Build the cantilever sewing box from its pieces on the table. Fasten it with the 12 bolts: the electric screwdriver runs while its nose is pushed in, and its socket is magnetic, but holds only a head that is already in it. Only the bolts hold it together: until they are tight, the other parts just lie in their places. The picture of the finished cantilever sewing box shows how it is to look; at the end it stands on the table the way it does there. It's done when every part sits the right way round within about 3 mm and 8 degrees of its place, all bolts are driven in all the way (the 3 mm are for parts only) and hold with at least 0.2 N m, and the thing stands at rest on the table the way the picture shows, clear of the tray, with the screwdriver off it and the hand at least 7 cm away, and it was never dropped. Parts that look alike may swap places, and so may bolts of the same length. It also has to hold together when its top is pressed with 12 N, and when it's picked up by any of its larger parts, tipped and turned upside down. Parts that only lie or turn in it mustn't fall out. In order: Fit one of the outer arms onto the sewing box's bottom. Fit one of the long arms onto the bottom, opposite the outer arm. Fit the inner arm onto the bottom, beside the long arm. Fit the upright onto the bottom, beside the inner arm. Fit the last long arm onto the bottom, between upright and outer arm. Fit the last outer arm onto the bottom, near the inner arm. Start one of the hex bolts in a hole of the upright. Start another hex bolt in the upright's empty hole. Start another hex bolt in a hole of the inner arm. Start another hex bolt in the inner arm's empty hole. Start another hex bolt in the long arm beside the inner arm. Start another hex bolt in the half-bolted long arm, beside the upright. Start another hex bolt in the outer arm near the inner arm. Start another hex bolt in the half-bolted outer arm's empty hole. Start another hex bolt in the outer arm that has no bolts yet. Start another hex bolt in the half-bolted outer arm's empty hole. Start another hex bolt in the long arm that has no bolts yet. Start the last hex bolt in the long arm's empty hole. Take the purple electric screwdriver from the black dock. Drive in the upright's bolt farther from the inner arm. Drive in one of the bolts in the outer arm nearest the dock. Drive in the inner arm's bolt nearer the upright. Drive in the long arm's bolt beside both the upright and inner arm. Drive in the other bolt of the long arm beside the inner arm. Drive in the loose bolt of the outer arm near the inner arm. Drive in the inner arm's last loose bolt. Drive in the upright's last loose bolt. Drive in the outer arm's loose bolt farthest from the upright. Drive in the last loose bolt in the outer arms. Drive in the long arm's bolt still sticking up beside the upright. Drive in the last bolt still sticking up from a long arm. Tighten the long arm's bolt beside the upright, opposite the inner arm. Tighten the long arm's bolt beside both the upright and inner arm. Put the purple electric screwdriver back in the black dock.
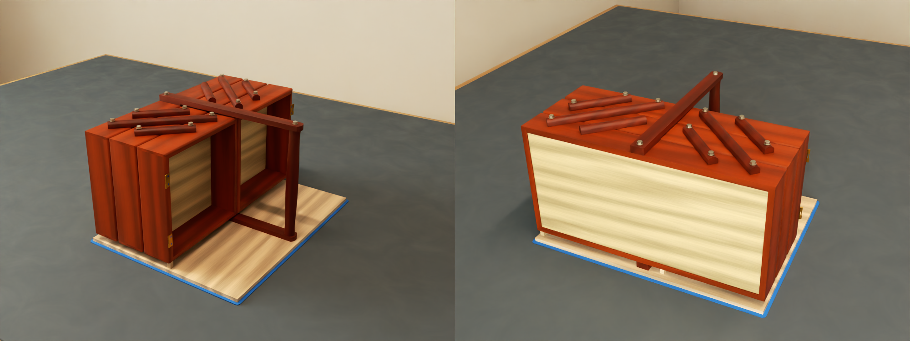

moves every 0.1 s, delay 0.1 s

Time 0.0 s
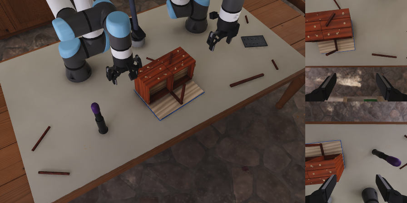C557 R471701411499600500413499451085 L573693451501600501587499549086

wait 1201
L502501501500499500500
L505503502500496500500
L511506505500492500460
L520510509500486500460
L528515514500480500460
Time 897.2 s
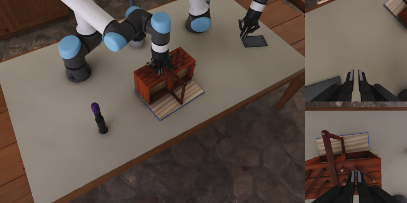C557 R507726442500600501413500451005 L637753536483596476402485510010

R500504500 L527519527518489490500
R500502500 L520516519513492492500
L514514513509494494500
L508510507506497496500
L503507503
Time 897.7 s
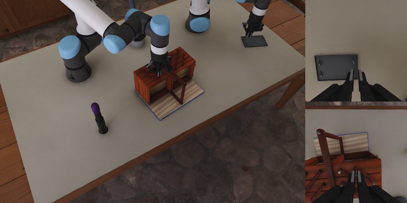C557 R506727442500600500413500451005 L649762548499600500400499492010

hold
L500501500
hold
hold
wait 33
L500501499500500500505
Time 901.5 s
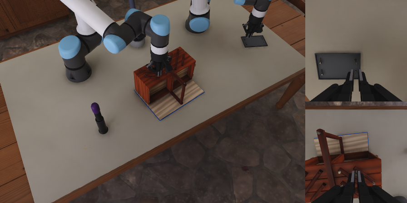C557 R506727442500600500413500451005 L649763548500600500400500492010

L501504499500500501500
R500501500 L501508498500500503500
R500502501 L501514496499500505500
R500503501 L502519495499500506505
L502519496499500505500
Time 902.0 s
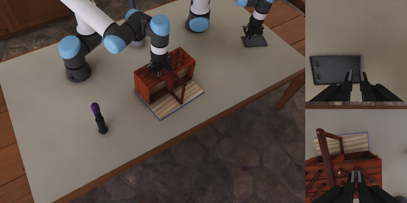C557 R506728442500600500413500451005 L650768546493600500401493492016

R501502500 L501516496500500504497
L501511498500500502500
R500501500 L500507500
L500504500
R500501500 L500503500
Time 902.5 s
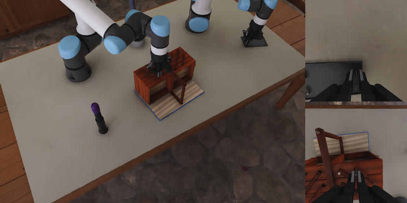C557 R506729442500600500413500451005 L650774545489599500401489492012

hold
hold
L500500500500500500496
hold
R499501500
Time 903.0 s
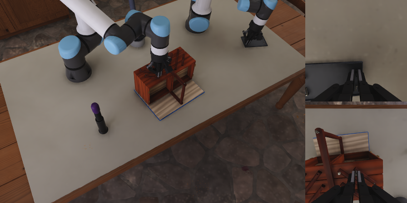C557 R507729442500600500413500451005 L650774545489599500401489492007

L500500500
hold
hold
hold
L502500501
L505500501
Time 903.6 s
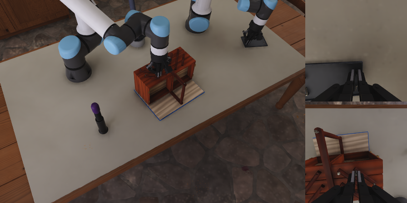C557 R506729442500600500413500451005 L650774545489599500401489492007

L507500501
L508500501
L507500501
L505500500500500500507
hold
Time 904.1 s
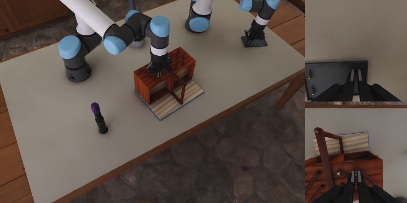C557 R506729442500600500413500451005 L654774546489599500401489492007

hold
hold
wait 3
L500499500
L500498500500500500496
L500495500
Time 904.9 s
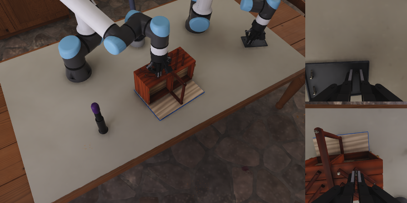C557 R506729442500600500413500451005 L654774546489599500401489492014

L500491501500500498500
L500486504500500496500
L499482506501500494500
L498484505501500494500
L498489503500500495500
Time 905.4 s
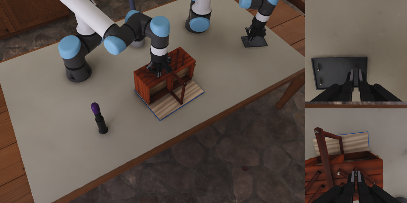C557 R506729442500600500413500451005 L654767547497600500400497492009

L499495502
hold
hold
hold
hold
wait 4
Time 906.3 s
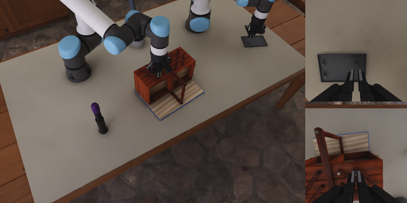C557 R506729442500600500413500451005 L654765548499600500400499492009

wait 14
R500500500500499500500 L500500500500499500503
R500501500500491500500 L500503499500493500500
R500501500500480500500 L499506499500484500500
R500502499499469500500 L498511498500471500500
R500503499499460500500 L498514496500462500500
R500504499500456500500 L498515496500465500500
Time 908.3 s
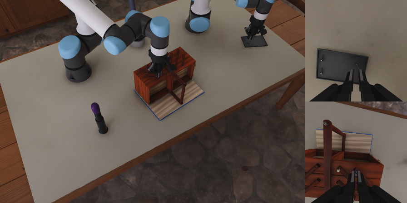C557 R506730442500600500436500423005 L653769547499600500408500460012

R500503499500455500500 L499512498500473500500
R500502500499455500500 L499509499500485500500
R500502500499455500500 L499507500500495500500
R500502500500455500500 L500505500
R500502500500455500500 L500503500500500500496
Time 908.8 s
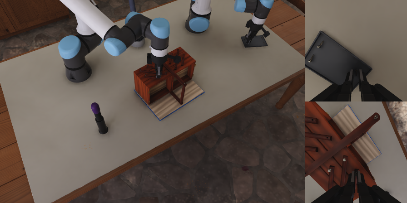C557 R506731442500600500516500401005 L653774546499600500427500432012

R500501500500455500500
R500501500499454500500
R500501499499455500500
R500502499500455500500
R500502499500455500500 L501501500
